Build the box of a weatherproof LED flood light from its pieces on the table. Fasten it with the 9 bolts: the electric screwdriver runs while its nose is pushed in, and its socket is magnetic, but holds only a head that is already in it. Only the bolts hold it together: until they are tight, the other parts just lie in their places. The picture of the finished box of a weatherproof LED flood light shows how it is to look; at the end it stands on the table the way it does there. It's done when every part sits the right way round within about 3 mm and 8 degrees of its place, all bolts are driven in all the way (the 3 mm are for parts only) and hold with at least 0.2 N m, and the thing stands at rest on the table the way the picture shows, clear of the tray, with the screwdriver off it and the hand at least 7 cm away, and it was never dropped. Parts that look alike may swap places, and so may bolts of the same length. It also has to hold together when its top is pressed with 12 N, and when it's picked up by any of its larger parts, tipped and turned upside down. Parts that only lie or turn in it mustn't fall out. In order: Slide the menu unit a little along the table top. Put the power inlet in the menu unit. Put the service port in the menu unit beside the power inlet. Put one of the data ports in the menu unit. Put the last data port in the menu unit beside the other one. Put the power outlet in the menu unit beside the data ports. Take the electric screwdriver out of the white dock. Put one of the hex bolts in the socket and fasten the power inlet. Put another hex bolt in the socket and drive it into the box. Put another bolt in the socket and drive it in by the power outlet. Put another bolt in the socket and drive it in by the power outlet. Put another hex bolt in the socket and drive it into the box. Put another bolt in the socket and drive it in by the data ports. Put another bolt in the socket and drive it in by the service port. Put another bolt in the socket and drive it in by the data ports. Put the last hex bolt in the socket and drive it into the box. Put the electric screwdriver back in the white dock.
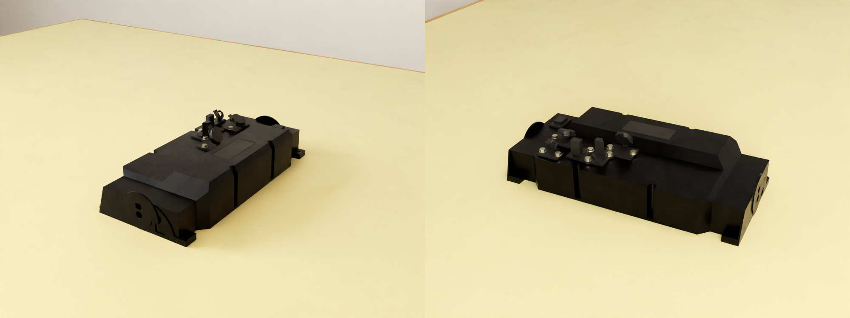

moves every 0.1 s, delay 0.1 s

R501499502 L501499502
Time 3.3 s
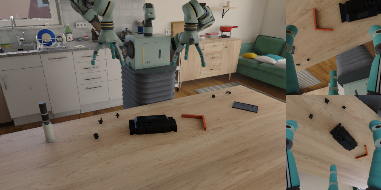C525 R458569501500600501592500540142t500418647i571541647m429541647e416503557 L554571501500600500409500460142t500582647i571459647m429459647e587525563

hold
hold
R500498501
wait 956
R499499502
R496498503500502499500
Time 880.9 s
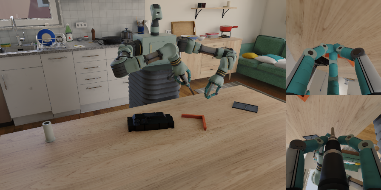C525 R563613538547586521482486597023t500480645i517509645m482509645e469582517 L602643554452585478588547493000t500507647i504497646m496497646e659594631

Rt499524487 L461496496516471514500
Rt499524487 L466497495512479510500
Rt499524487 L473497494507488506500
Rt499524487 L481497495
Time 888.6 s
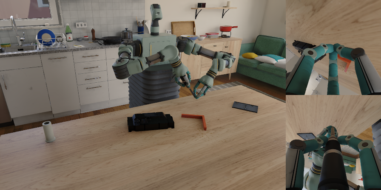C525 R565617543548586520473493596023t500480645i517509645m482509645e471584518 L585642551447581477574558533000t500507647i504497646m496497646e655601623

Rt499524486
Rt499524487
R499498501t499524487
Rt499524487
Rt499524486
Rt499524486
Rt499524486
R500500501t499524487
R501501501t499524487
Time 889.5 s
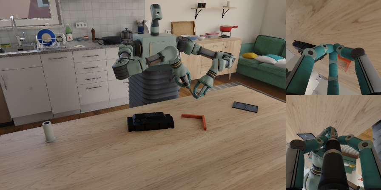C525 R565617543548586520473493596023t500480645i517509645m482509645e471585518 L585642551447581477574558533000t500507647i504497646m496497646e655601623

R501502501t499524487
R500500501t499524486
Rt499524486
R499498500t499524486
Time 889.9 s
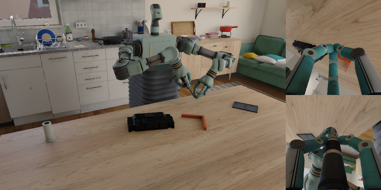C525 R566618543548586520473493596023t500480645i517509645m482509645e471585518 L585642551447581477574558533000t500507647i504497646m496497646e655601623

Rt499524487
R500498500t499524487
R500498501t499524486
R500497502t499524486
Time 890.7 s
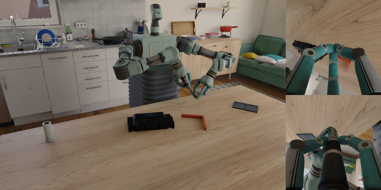C525 R566618543548586520473493596023t500480645i517509645m482509645e471585518 L585642551447581477574558533000t500507647i504497646m496497646e655601623

R498499499t499524487
R500499499t499524486
R501498500t499524486
R502497500t499524486
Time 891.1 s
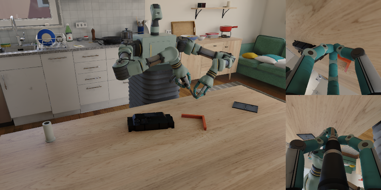C525 R566619542548586520473493596023t500480645i517509645m482509645e471586518 L585642551447581477574558533000t500507647i504497646m496497646e655601623

R500497501t499524486
R499498501t499524487
R498499502t499524487
Rt499524487
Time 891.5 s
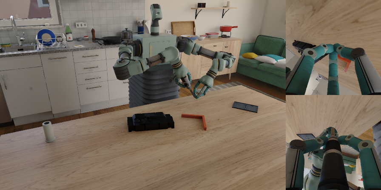C525 R566618543548586520473493596023t500480645i517509645m482509645e472585518 L585642551446581477574558533000t500507647i504497646m496497646e655601623

Rt499524486
Rt499524486
R500498501t499524486
Rt499524486
Rt499524486
R499498501t499524487
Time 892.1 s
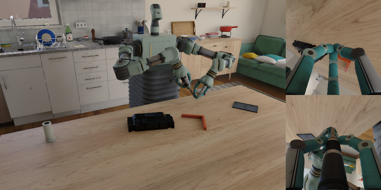C525 R566619543548586520473492596023t500480645i517509645m482509645e472586518 L585642551447581477574558533000t500507647i504497646m496497646e655601623

Rt499524487
Rt499524487
Rt499524487
Rt499524486
R499499501t499524486
R499498500t499524486
R498497500t499524487
R497495500t499524486
R495492499t499524486
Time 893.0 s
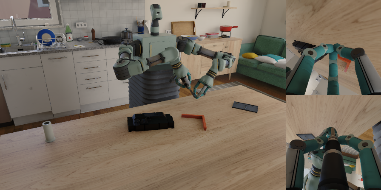C525 R566619543548586520473492596023t500480645i517509645m482509645e472586518 L585642551446581477574558533000t500507647i504497646m496497646e655601623

R493489497t499524486i477485484
R493487494t499524487
R493487492t499524486
R494486489t499524486
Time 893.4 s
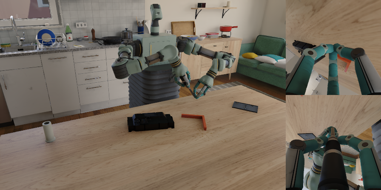C525 R564616541548586520473493596023t500480645i517509645m482509645e470584518 L585642551446581477574558533000t500507647i504497646m496497646e655601623

R494487489t499524486
R496489491t499524486
R497493496t499524486
Rt499524486
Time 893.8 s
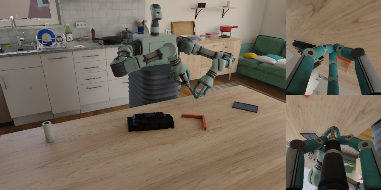C525 R563612538548586520473493596023t500480645i517509645m482509645e468581517 L585642551447581477574558533000t500507647i504497646m496497646e655601623

Rt499524486
Rt499524486
Rt499524486
Rt499524486
Rt499524486
Rt499524486
Rt499524486
Rt499524486
Rt499524486
Rt499524486
Rt499524486
Rt499524486
Rt499524486
Rt499524486
Rt499524486
Rt499524486
Rt499524486
Rt499524486
Rt499524486
Rt499524486
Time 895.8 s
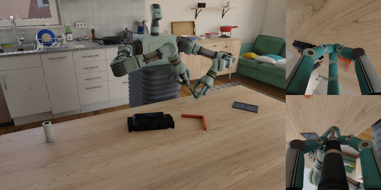C525 R563612537548586520473493596023t500480645i517509645m482509645e468581517 L585642551447581477574558533000t500507647i504497646m496497646e655601623

Rt499524486
Rt499524486
Rt499524486
Rt499524486
Rt499524486
Rt499524486
Rt499524486
Rt499524486
Rt499524486
Rt499524486
Rt499524486
Rt499524486
Rt499524486
R498496500t499524486 Lt500484491i483511487m517511487
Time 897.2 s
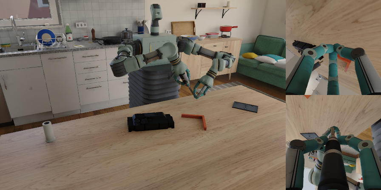C525 R563612537548586520473493596023t500480645i517509645m482509645e468581517 L585642551447581477574558533000t500507647i504497646m496497646e655601623

R496492498t499524486 Lt500491495i490506493m510506493
R491489494500502503500t499524486 Lt500500499i500501499m500501499
R482488488500504506500t499524486 Lt500503500i504498501m496498501
R473490480500506511500t499524486
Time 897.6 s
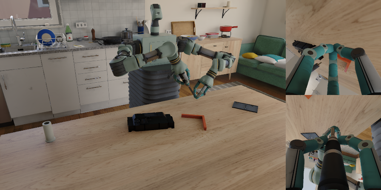C525 R562610536547586520474492596023t500480645i517509645m482509645e467580517 L585642551446581477574558533000t500507647i505496646m495496646e655601623

R465493473500509514500t499524486 L499498500
R460495468500510516500t499524486 L496496497498503501500
R457497467500511517500t499524486 L490493492495508503500
R455498466499511517500t499524486 L482489484489515505500t500504500i503499500m497498500
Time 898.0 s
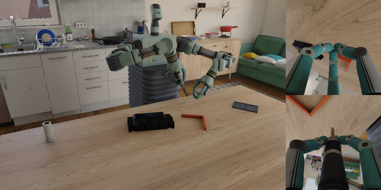C525 R551608528536592516484489598023t500480645i517509645m482509645e462572518 L585641551446581477574559532003t500510647i508495647m492495647e654601623

R455499466498512518500t499524486 L473485476484522507500
R455500466497512518500t499524486 L467481469478527509500t500506500i506497500m494497500
R455500466497512517500t499524486 L463479466474529511500
R454499466497512517500t499524486 L462479465472528511500t500506500i506497500m494497500
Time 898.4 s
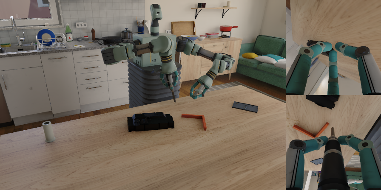C525 R536609516518598511500489599023t500480645i517509645m482509645e456565519 L577637543435573478574567505010t500514647i511494647m489493647e651603616

R454498466496512517500t499524486 L462479465470526512500t500505500i505497500m495497500
R456499468495512516500t499524486 L462479464468525512500t500506500i505497500m495497500
R461503471495511515500t499524486 L462478463467523512500t500505500i505497500m495497500
R469507476495509512500t499524486 L462478463465521512500t500506500i505497500m495497500
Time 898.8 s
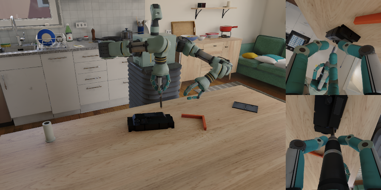C525 R519609503500600506516494599023t500480645i517509645m482509645e452558521 L563630531419555480558570459023t500520647i517490646m483490647e642609605

R479511483496506509500t499524486 L461478463464519512500t500506500i505497500m495497500
R488512491t499524486 L461478464463517513500t500506500i505497500m495497500
R494511497499502502500t499524486 L460477465462514513500t500505500i506497500m494497500
R498507500t499524486 L461478466462512513500t500505500i506497500m494497500
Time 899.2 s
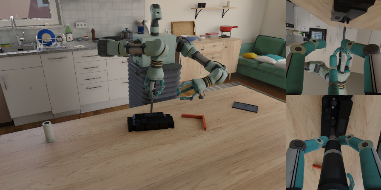C525 R510613496489599502525501597023t500480645i517509645m482509645e451557522 L550622517408534483534552421037t500527647i523487646m477487647e629614593

Rt499524486 L463479467463509512500t500506500i506496500m494496500
Rt499524486 L468482472468506511500
R501498502t499524486 L476486479475504509500
Rt499524486 L485491487483502506500
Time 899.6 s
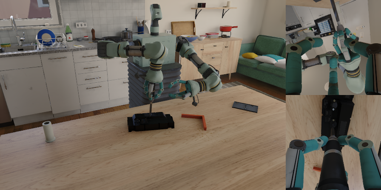C525 R510616496488599502526501597023t500480645i517509645m482509645e451558522 L537614505402513485517517403051t500534647i529483647m471483647e612617582

Rt499524486 L493494494
Rt499524486
Rt499524486
Rt499524486 L501498502
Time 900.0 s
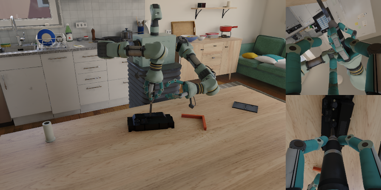C525 R510616496489599502526501597023t500480645i517509645m482509645e451558522 L533612501401505485515504401053t500535647i530482647m470482647e606617579

Rt499524486
Rt499524486
Rt499524486
Rt499524486
Rt499524486
Rt499524486
Rt499524486
Rt499524486
Rt499524486
Rt499524486
Rt499524486
Rt499524486
Rt499524486
Rt499524486
Rt499524486
Rt499524486
Rt499524486
Rt499524486
Rt499524486
Rt499524486
Rt499524486
Rt499524486
Rt499524486
Rt499524486i477486484
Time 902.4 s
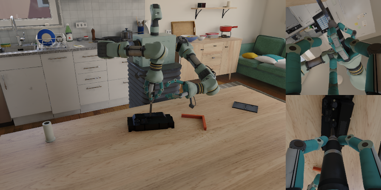C525 R510616496489599502526501597023t500480645i517509645m482509645e451558522 L533612501401506485515504401053t500535647i530482647m470482647e606617579

Rt499524486
Rt499524486
Rt499524486i477485484m524482484
Rt499524486
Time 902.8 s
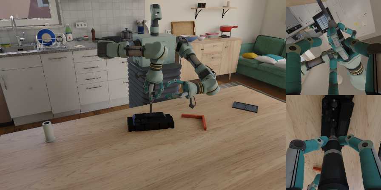C525 R510616496489599502526501597023t500480645i516509645m482509645e451558522 L533612501401506485515504401053t500535647i530482647m470482647e606617579

Rt499524486
Rt499524486
Rt499524486
Rt499524486
Rt499524486
Rt499524486
Rt499524486
Rt499524486
Rt499524486
Rt499524486
Rt499524486
Rt499524486
Rt499524486
Rt499524486
Rt499524486
Rt499524486
Rt499524486
Rt499524486
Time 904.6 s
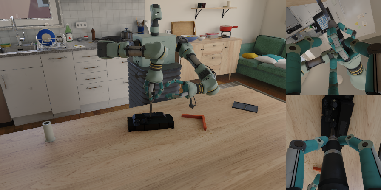C525 R510616496489599502526501597023t500480645i516509645m482509645e451558522 L533612501401506485515504401053t500535647i530482647m470482647e606617579

Rt499524486
Rt499524486
Rt499524486
Rt499524486m524482483
R502500502t499524486
R503503502t499524486
R503505502t499524486
R502505501t499524486
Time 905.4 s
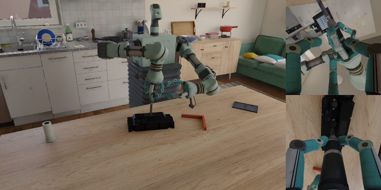C525 R510617496488599502526501597023t500480645i516509645m482509645e451559521 L533612501401506485515504401053t500535647i530482647m470482647e606617579

R501505501t499524486
R500504501t499524486
R500504502t499524486
R500503502t499524486
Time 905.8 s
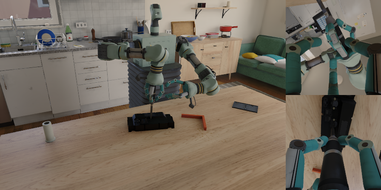C525 R510619496488599502526501597023t500480645i516509645m482509645e452560521 L533612501401506485515504401053t500535647i530482647m470482647e606617579

R499502503t499524486
R499501502t499524486
Rt499524486
Rt499524486
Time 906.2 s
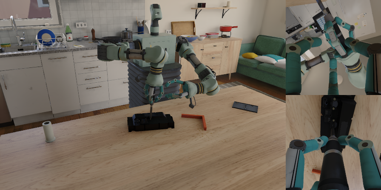C525 R510621496489599502526501597023t500480645i516509645m482509645e451561521 L533612501401506485515504401053t500535647i530482647m470482647e606617579

R500498502t499524486
Rt499524486
Rt499524486
Rt499524486
Rt499524486m525482483
Rt499524486
R500500501t499524486
R501502502t499524486
R501502502t499524486
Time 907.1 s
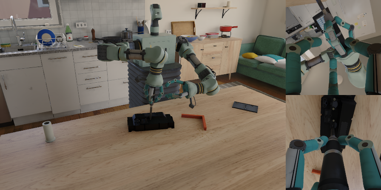C525 R510621496489599502526501597023t500480645i517509645m482510645e451562521 L533612501401506485515504401053t500535647i530482647m470482647e606617579

R501501502t499524486
R501499501t499524487
Rt499524487
R500499501t499523487
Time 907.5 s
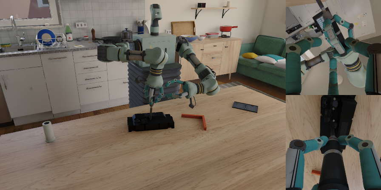C525 R510622496488599502526501597023t500480645i517509645m482510645e451562521 L533612501401506485515504401053t500535647i530482647m470482647e606617579

Rt499524487
R500500501t499524487
Rt499524486
R500498501t499524487
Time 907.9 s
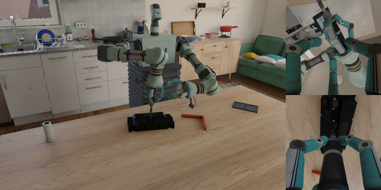C525 R510622496489599502526501597023t500480645i517509645m482510645e451562521 L533612502401506485515504401053t500535647i530482647m470482647e606617579

Rt499524487i477485485
Rt499524487
R501498502t499524486
Rt499524486
